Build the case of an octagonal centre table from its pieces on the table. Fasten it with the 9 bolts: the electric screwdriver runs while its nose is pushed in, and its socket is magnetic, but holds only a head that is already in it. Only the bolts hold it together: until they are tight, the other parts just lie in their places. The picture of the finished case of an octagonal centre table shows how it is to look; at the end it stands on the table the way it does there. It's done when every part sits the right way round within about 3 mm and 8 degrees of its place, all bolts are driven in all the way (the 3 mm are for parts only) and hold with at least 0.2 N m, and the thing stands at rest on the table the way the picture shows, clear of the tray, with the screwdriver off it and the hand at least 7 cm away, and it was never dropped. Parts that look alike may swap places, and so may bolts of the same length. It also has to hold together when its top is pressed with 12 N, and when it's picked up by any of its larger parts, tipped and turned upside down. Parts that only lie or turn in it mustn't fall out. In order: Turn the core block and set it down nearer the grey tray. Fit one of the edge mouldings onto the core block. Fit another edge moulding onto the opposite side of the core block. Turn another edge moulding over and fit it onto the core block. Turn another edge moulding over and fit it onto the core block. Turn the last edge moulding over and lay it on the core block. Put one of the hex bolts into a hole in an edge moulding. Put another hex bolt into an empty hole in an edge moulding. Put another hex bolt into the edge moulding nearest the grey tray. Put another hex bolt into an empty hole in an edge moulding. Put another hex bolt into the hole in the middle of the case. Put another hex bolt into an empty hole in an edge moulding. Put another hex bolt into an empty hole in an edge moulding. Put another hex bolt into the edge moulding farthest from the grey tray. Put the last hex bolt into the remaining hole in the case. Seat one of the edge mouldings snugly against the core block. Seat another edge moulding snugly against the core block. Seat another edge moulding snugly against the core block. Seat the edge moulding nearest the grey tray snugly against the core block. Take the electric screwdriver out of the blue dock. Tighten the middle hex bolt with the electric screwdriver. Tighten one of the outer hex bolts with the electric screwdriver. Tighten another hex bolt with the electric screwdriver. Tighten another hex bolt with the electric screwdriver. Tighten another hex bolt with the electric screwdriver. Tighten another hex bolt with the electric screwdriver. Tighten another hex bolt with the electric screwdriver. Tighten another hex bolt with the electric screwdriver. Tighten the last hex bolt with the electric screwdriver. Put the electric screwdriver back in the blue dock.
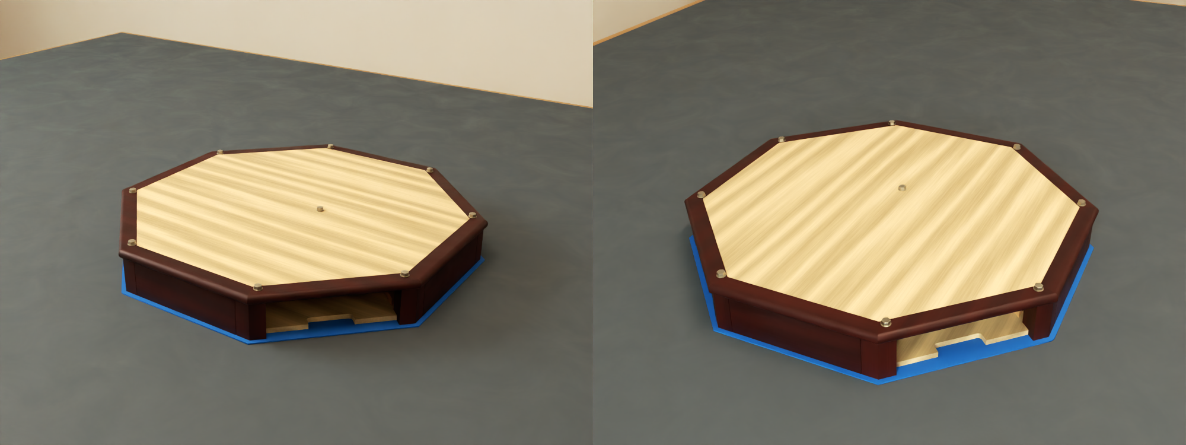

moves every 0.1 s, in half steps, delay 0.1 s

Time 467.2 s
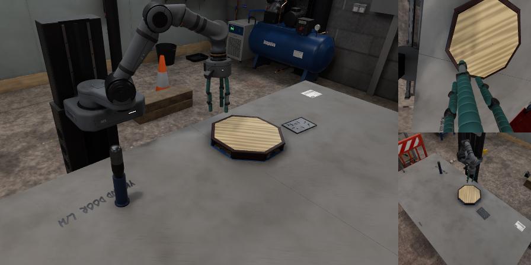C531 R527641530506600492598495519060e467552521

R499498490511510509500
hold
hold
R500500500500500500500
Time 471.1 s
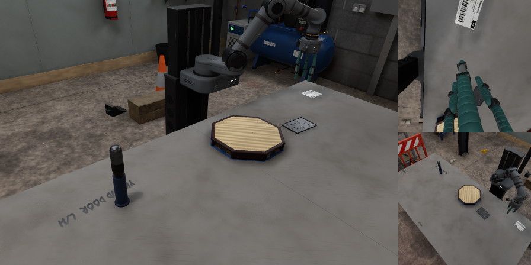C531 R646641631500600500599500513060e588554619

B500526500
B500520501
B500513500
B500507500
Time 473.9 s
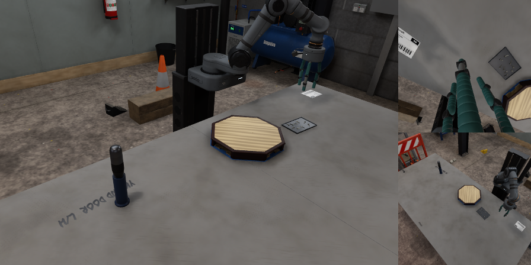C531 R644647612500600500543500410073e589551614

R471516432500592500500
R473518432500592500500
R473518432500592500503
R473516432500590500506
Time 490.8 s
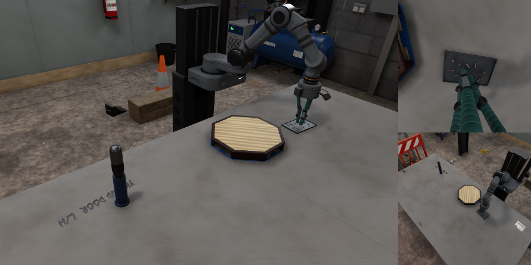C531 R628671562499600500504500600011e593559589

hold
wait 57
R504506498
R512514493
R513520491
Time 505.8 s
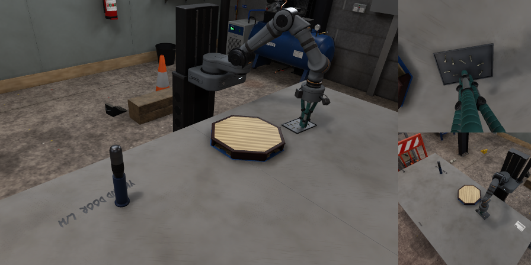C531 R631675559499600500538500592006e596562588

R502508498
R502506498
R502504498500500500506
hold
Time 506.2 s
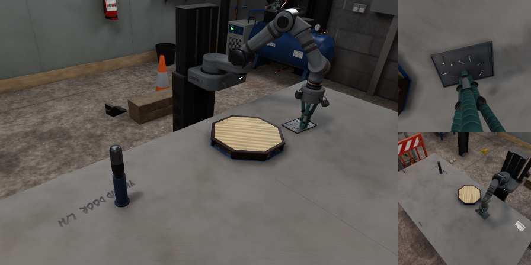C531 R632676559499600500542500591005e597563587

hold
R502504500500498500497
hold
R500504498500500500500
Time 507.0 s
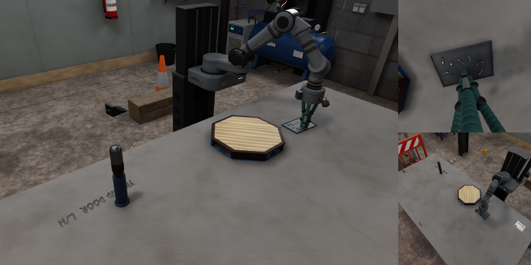C531 R632676559500600500542500591007e598563587

R502502496
hold
R502502496
hold
hold
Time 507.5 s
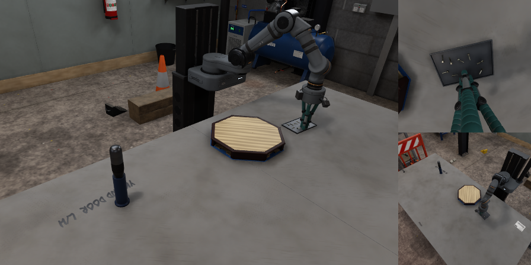C531 R632676558500600501542500591007e598564586

hold
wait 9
R502500496
hold
R502498498
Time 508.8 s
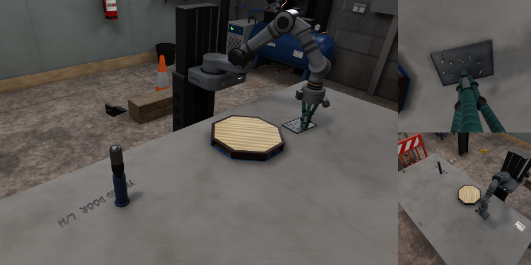C531 R632676558499600501542500591008e598564586

R502496498
R502496498
R502496496
R504496496
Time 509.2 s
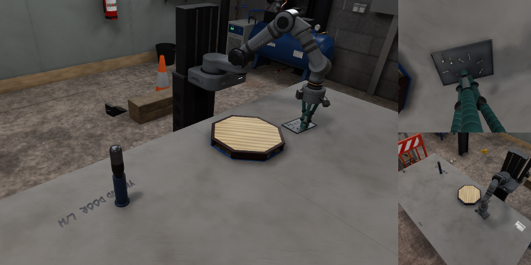C531 R632675558499600501542500591008e597564587

R504496496
R504496496
hold
R504498496
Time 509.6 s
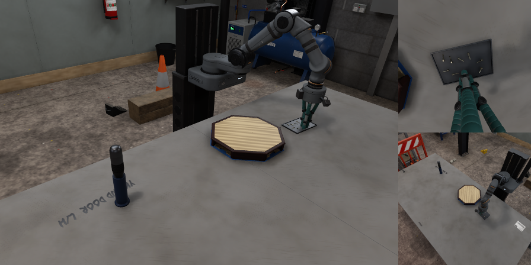C531 R632675558499600501542500591008e597564587

R502498498
hold
hold
R502500498
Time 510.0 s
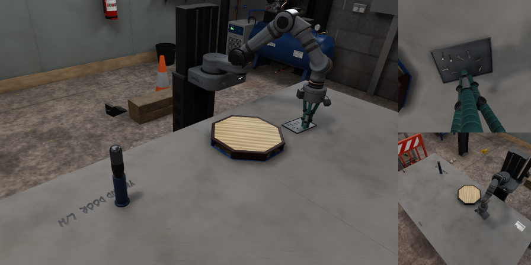C531 R633674557500600500542500591007e597563587

hold
hold
hold
hold
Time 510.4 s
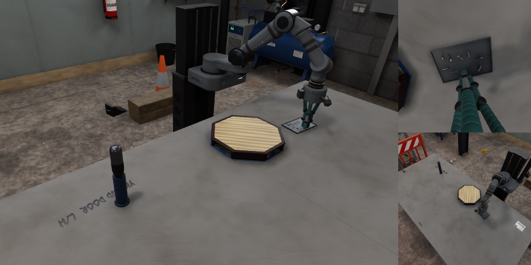C531 R633674557500600500542500591007e597564586

R500502500500500500497
hold
R500500500
hold
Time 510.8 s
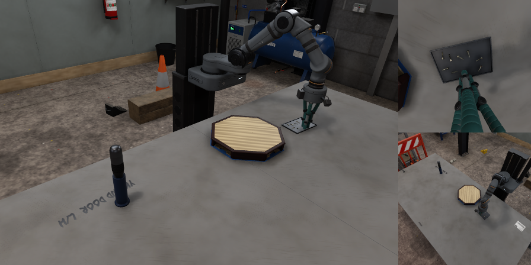C531 R633674557500600500542500591007e597564586

hold
hold
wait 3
R500498500
R500494500
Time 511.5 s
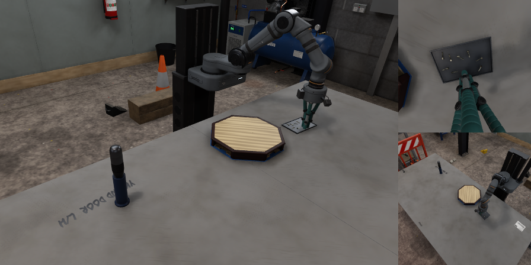C531 R633674557500600500542500591006e597564586

R500488500
R502488500
R502490498
R500492500
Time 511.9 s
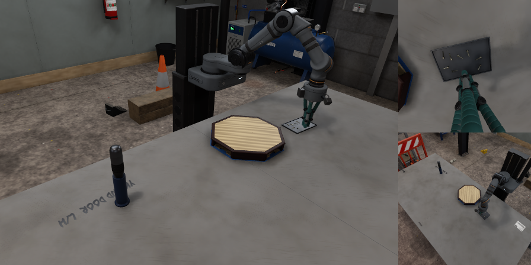C531 R633672557500600500542500591006e597563587

hold
hold
hold
hold
hold
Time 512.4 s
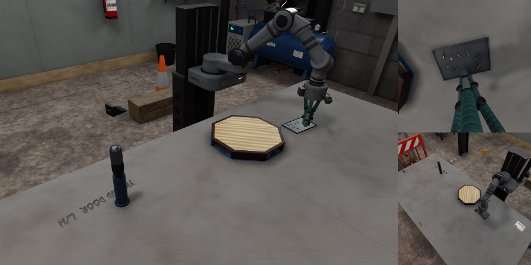C531 R633671557500600500542500591006e596562587

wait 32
R498490500e492496497
R496470500
R488454499
R480450501
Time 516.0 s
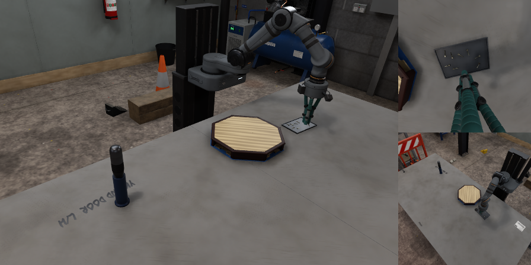C531 R632667557500600500542500591006e595561587

R462458505
R440468508
R421478512
R407490513
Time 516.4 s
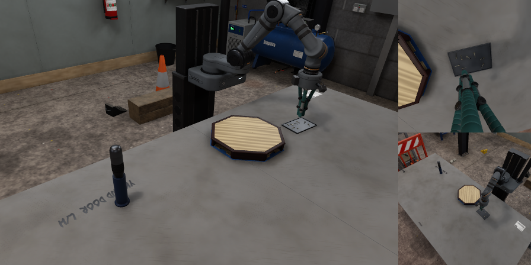C531 R622658558500600500542500591006e586554591

R397498514
R395500514
R395498514
R395498516
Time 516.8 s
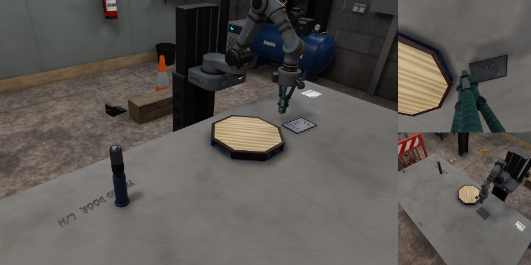C531 R600658561500600500542500591006e571547595

R395500516
R395502514
R411502513
R440502508
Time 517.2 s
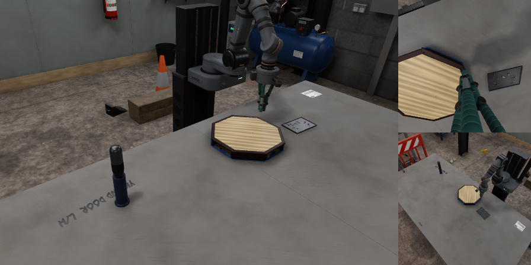C531 R577658565501600500542500591006e556543601

R464500505
R474500504e480498501
R474500504
R472500504
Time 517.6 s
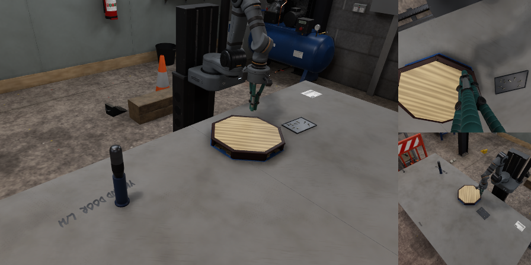C531 R569658566500600500542500591006e550543603

R474500502e501500514
R472500504e524500522
R462500507e534500528
R448500508e528500524
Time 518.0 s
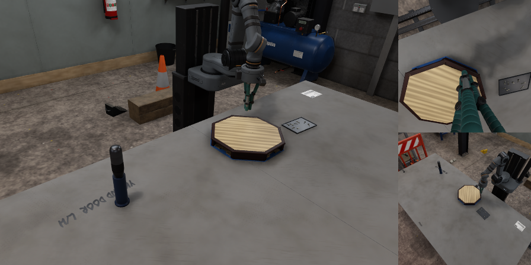C531 R563658567501600501542499591006e550542606

R440500508e517500519
R442502508e511500509
R448510508e508500497
R458520507
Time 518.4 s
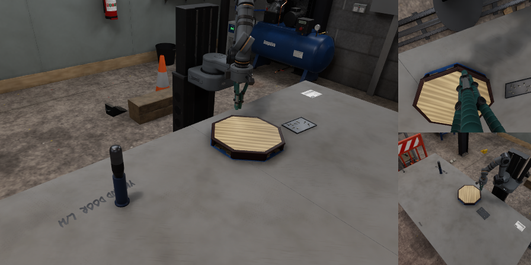C531 R551658569501600500542499591006e553542610

R474528504
R488528501
R498516502
R500504500
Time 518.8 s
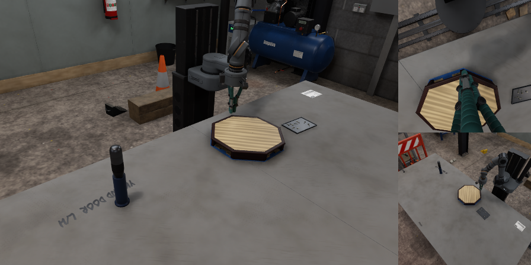C531 R546664570501600501542499591006e553543605

hold
hold
hold
hold
hold
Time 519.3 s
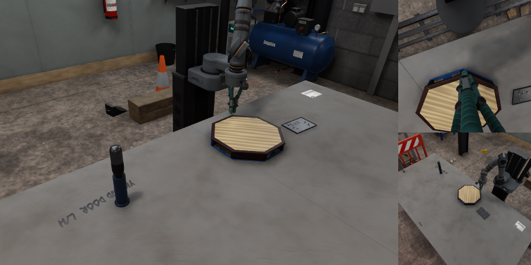C531 R546664569500600501542499591006e553543605

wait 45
R502500500
R504502496
R504504494e508504495
R504504494
hold
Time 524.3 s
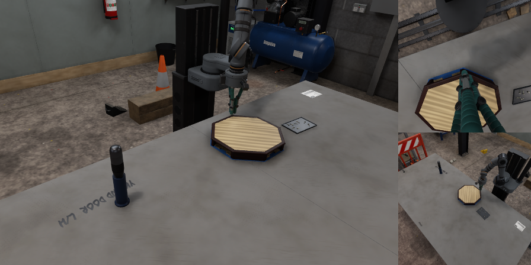C531 R547664569500600501542499591006e554544604

R500502498
R500504498
Re508504499
R500504500
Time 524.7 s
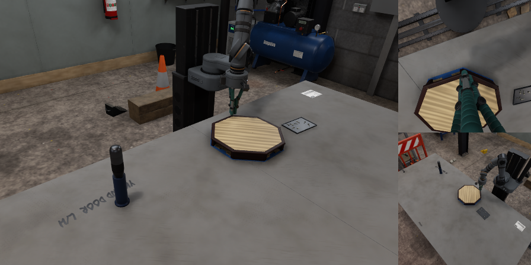C531 R547665568500600501542499591006e554544603

hold
R500502500
hold
hold
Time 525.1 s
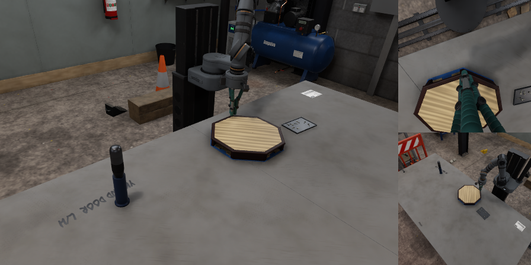C531 R547665568500600501542499591006e555545603

hold
hold
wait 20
R500500500500500500503
hold
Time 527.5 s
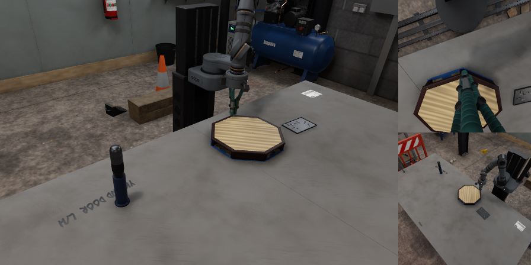C531 R547665568500600501542499591006e555545603

hold
hold
hold
hold
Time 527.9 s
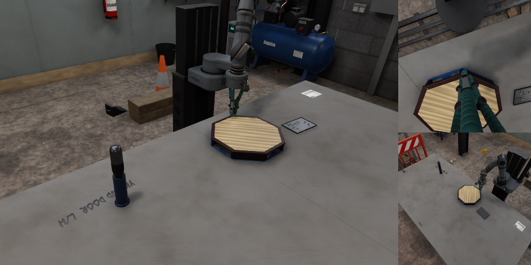C531 R547665568500600501542499591008e555545603

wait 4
R502500498
Re506506506
R502498498
R502496498
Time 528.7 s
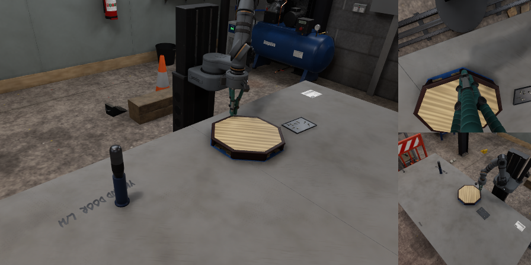C531 R547665568500600501542499591008e556545603

R502496496
R502498496
R504498498
R502498498
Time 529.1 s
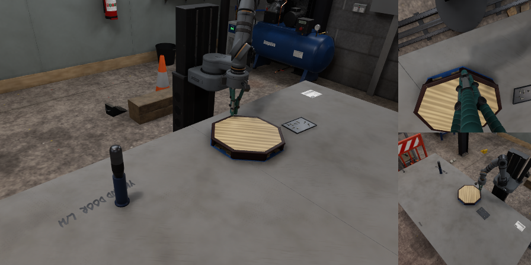C531 R548665567500600501542499591008e556545604

R502498496
R500498498
hold
hold
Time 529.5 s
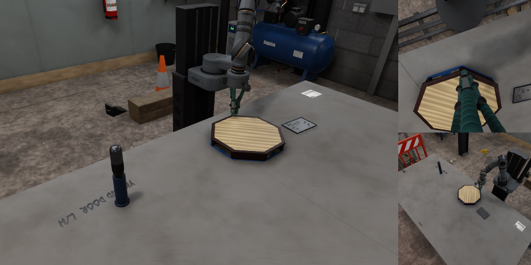C531 R548664567500600501542499591008e556545604

hold
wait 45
R502488500
R504472500
R514468501500484500500
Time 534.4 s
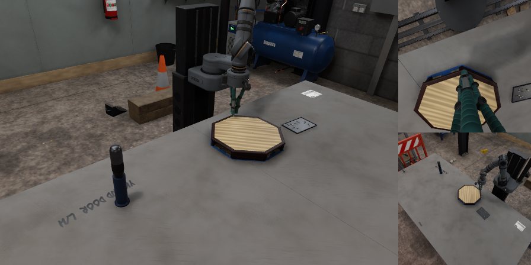C531 R548662567500600501542499591008e557545605

R528474500500462500500
R542486501500438500500
R550496500500418500500e523502510
R554502502500406500500
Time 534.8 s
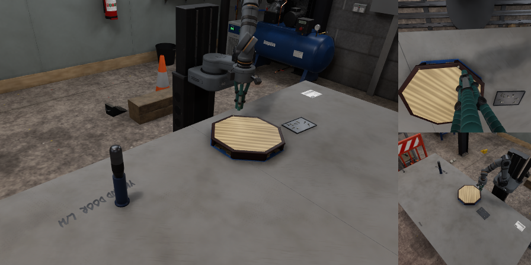C531 R555658567499600500508500600008e559544610

R556504504500404498500
R554504502500404498500
R552502500500406500500
R554502500500404500500
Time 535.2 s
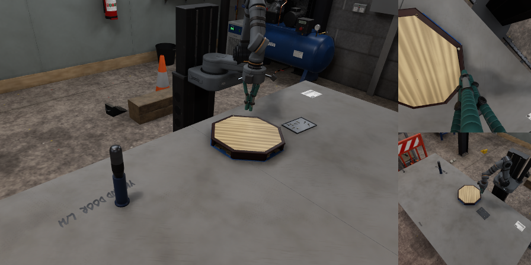C531 R567658567499600500439499580008e564544611

R554502502500404498500
R554502502502406498500
R554502502502406498500
R554502500500404498500
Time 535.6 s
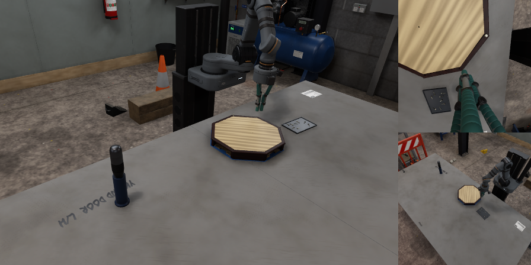C531 R579659568499600501402499519008e568545610

R552502502500404498500
R552502502500404498500
R554502502500404498505
R556502502502404498500
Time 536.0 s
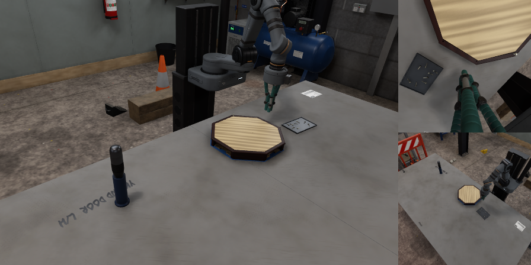C531 R591659568499600500414499448008e572546608

R554500502502406498500
R552500500500406498496
R554502502500404498500
R554502504500404498500
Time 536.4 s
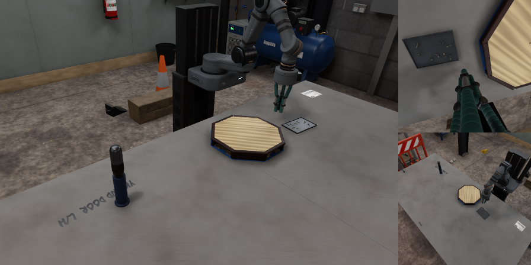C531 R602659568499600500471500404010e576547605

R554502502500404498500
R554502502500404500500
R554502500500404500500
R554502500502406498500e529514490
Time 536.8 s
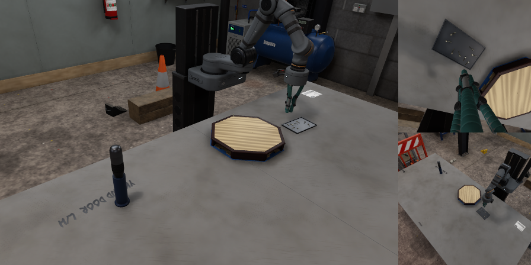C531 R615660569499600500542500409009e582549602

R554502502502406498504
R554502504500404498500
R554502502500404498500
R554502500500404498500
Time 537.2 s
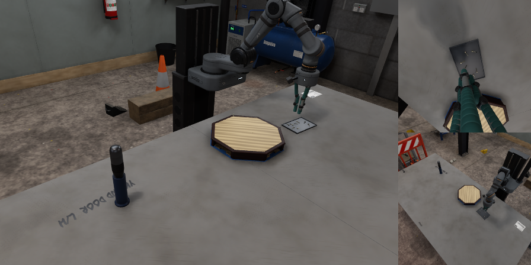C531 R626660569499600500592501460013e589552600

R554502500500404498500
R548508502500414500500
R540518501500428500500
R528528500500450498503
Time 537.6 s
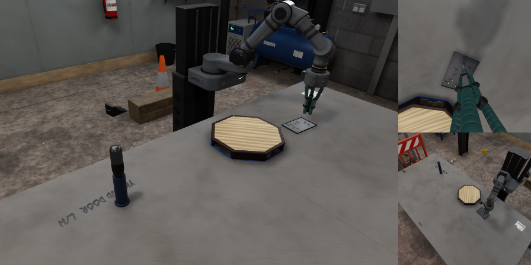C531 R638662570498600500596502527013e595557597

R516536499500472498500
R508538501500486498500
R504538500500494498495
R500526500
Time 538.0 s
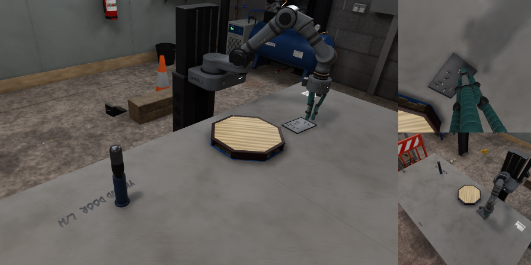C531 R641670570499600500589501546016e600561595

R500510500
hold
hold
hold
hold
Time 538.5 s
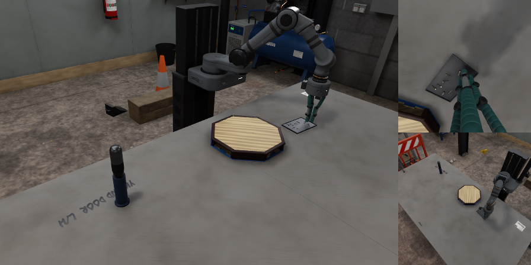C531 R641672570499600500589501546011e601562594

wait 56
R499506492500502500500
R497514484500504500500
R499518484
R501516490
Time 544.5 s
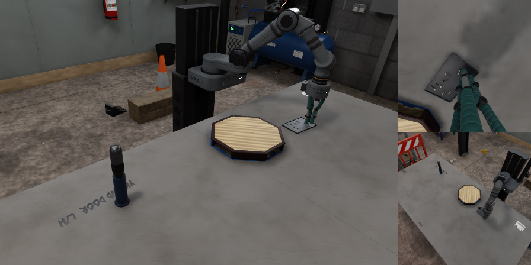C531 R640674568499600500590501544011e602563593

R500512496
R500508498
R498504500
hold
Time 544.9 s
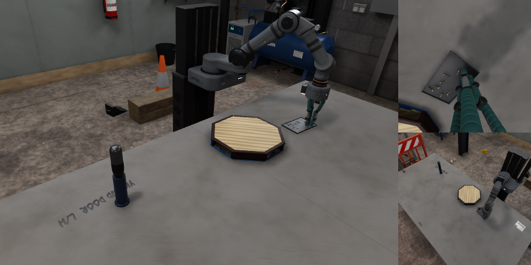C531 R641676567500600500590500544011e602565591

hold
R498504500500502500489
hold
hold
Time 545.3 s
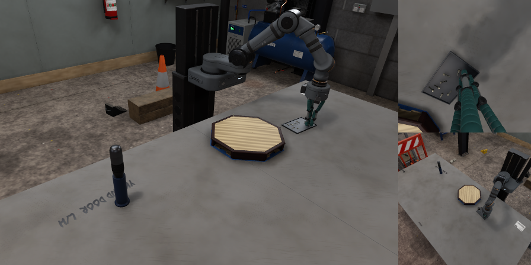C531 R641676567500600500590500544006e602565592

R500504500
hold
hold
hold
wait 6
